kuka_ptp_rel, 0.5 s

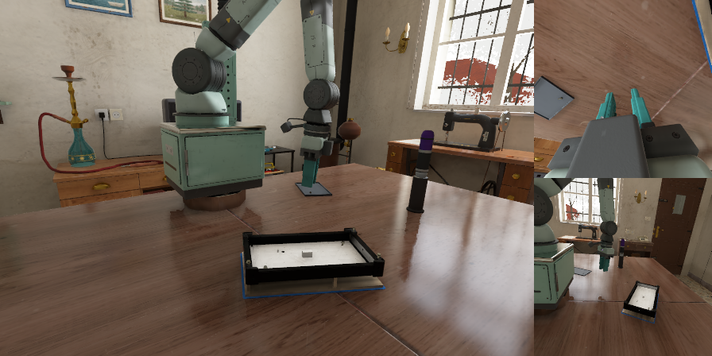R joints -43 39 -4 134 15 13 -11, 246 173 102, -7 -5 -100, 58 -81 0, 30. Camera 793 -322 307, -81 53 -27, 54 84 2

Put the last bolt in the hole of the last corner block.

PTP_REL {A1 -0.86, A2 5.56, A3 2.62, A4 -6.26, A5 17.09, A6 16.04, A7 16.08}
